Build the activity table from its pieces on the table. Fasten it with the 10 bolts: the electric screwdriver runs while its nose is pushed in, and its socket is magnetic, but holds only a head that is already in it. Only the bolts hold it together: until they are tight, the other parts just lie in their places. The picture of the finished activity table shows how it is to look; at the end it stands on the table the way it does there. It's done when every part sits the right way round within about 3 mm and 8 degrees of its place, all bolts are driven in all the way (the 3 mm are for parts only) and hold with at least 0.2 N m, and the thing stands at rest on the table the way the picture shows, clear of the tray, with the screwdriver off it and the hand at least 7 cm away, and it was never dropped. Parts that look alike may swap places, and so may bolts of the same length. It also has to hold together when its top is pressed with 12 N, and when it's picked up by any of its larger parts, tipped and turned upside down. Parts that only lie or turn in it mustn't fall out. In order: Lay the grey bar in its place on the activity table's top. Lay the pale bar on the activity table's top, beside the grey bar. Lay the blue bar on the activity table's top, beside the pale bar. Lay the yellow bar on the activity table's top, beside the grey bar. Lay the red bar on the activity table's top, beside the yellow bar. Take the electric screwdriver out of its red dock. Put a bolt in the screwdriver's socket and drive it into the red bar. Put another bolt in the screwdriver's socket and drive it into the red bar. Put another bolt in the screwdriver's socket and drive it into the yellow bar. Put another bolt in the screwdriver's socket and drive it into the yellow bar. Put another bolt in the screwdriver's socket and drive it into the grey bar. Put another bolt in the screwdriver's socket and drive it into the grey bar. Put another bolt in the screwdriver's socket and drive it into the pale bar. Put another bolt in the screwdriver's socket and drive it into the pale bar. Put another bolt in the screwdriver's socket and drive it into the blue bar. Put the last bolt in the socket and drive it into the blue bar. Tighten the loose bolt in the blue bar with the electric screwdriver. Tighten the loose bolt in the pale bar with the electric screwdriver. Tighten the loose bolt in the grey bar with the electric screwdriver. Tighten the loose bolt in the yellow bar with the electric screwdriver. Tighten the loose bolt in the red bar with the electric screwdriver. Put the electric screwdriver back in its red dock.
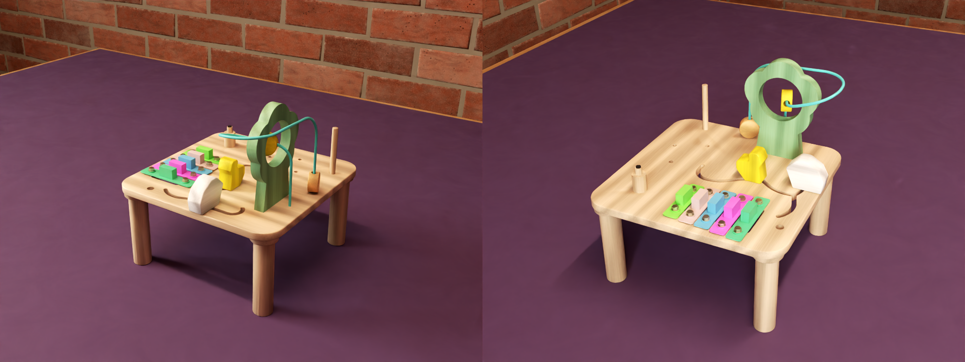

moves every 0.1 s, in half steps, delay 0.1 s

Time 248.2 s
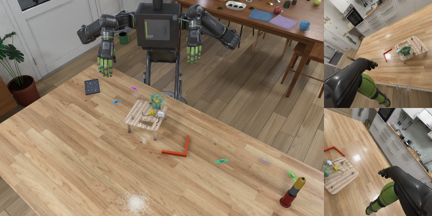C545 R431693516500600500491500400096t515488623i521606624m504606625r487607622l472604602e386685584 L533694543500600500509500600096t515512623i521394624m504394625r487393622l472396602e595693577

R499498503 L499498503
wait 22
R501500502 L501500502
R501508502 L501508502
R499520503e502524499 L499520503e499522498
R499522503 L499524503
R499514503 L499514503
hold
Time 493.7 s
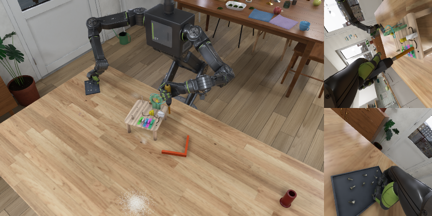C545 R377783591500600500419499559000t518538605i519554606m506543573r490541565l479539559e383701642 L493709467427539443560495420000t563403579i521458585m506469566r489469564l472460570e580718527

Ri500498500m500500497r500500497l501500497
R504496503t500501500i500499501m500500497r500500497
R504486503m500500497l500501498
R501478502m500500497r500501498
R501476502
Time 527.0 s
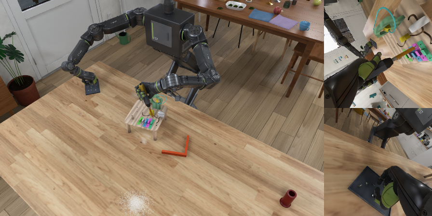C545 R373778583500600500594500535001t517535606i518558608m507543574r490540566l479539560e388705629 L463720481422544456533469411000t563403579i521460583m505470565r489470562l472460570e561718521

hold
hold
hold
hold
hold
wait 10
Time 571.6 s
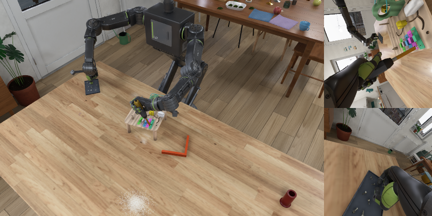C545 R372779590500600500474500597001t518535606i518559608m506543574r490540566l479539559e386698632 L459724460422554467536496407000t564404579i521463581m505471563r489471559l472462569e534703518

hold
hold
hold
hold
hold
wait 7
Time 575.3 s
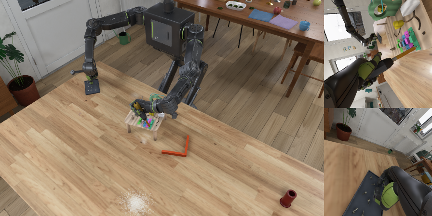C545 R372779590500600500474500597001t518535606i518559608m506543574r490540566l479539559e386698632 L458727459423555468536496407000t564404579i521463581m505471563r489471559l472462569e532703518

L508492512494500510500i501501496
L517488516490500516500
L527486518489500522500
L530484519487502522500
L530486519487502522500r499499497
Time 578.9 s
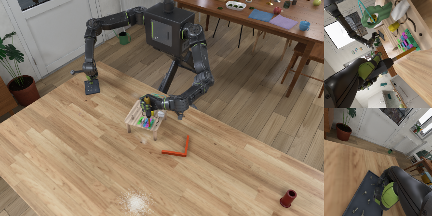C545 R372779590500600500474500597001t518535606i518559608m506543574r490540566l479539559e386698632 L466723465412529462538492408000t565404579i521464580m505471563r489471559l472462568e553721521

L499496503500500500500
L501498502
Li500501496
L500496504
hold
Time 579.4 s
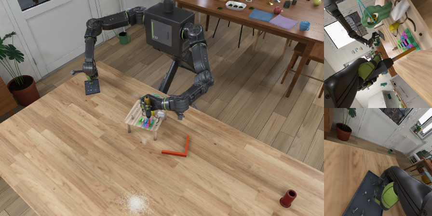C545 R372779590500600500474500597001t518535606i518559608m506543574r490540566l479539559e386698632 L466723464412529462538492408000t565404579i521464580m505471563r489471559l472462568e552721521

L499496503
L501496502
L504496503
hold
L501498502i500501495
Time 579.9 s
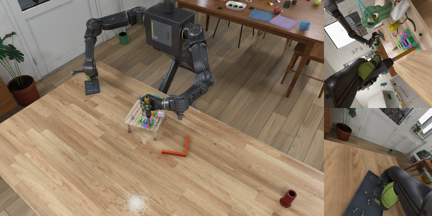C545 R372779590500600500474500597001t518535606i518559608m506543574r490540566l479539559e386698632 L466723464412529462538492408000t565404579i521464580m505471563r489471559l472462568e553721521

L499498503
hold
Lr500499497
hold
hold
hold
Ll500500498
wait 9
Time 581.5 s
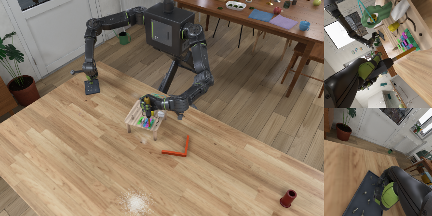C545 R372779590500600500474500597001t518535606i518559608m506543574r490540566l479539559e386698632 L466723464412529462538492408000t564404579i521464580m505471563r489471559l472462568e552721521

hold
Lr500499497
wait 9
L499502503
L499504503
L499506503
L498508501
L498508501l500500498
L500508500
L500510500
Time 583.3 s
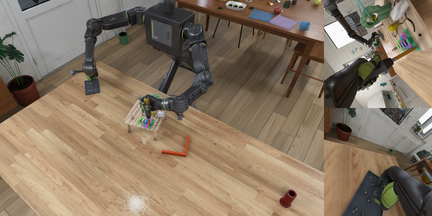C545 R372779590500600500474500597001t518535606i518559608m506543574r490540566l479539559e386698632 L465724464413530462538492408000t564404579i521464580m505471562r489471559l472462568e552721521

L500510500r500499497
L500512500
L498512501
hold
hold
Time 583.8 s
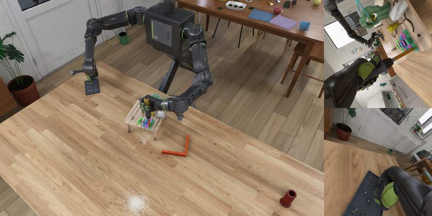C545 R372779590500600500474500597001t518535606i518559608m506543574r490540566l479539559e386698632 L465725464413530462538492408000t564404579i521464579m505471562r489471559l472463568e551721521

hold
hold
hold
hold
hold
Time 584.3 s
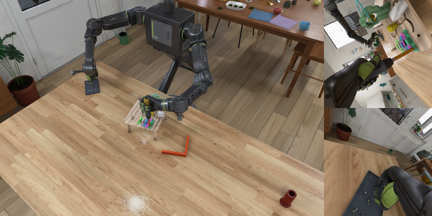C545 R372779590500600500474500597001t518535606i518559608m506543574r490540566l479539559e386698632 L465725464413530462538492408000t564404579i521464579m505471562r489471559l472463568e551721521

L501508502
hold
hold
hold
hold
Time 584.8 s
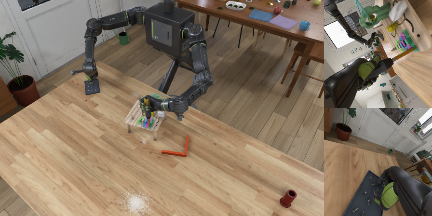C545 R372779590500600500474500597001t518535606i518559608m506543574r490540566l479539559e386698632 L465725464413530462538492408000t564404579i521464579m505471562r489471559l472463568e551721521

hold
hold
hold
hold
hold
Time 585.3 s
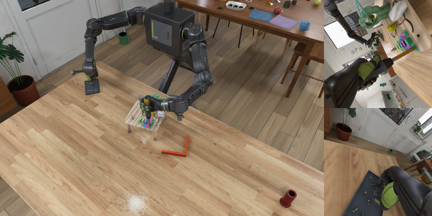C545 R372779590500600500474500597001t518535606i518559608m506543574r490540566l479539559e386698632 L465725464413530462538492408000t564404579i521464579m505471562r489471559l472463568e552721521

hold
hold
hold
Li500501496r500499497l500500497
hold
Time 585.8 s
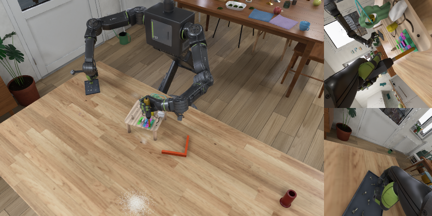C545 R372779590500600500474500597001t518535606i518559608m506543574r490540566l479539559e386698632 L465725464413530461538492408000t564403578i521465579m505471562r489471558l472463568e552721521

hold
R496500500500498500500
R485504501500496500500
R481510503500494500500
R484512504
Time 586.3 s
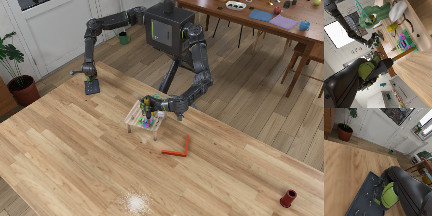C545 R370779590500600500472500596001t518535606i518559608m506543574r490540566l479539559e386698632 L465725464413530462538492408000t564403578i521465579m505471562r489472558l473463567e552721521

R492512502500498500500
R497512499500498500500
R500510500
R501508502
hold
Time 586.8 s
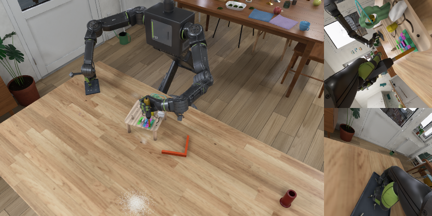C545 R368783590500600500470500595000t518535606i519558608m506543574r490540566l479539559e386700631 L465725464413530462538492408000t564403579i521465579m505471562r489472558l473463567e552721521

Ri500501501
Rt500504500i500496501
hold
hold
Rt500503500i500496500
